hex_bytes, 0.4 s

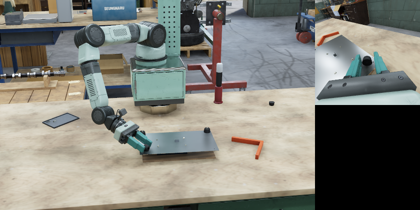R -63 775 1483, 77 37 -52, -56 0 -83, 38. Camera 838, -1 38 93, 100 2 0

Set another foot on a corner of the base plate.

85B7E88008142B27FF989
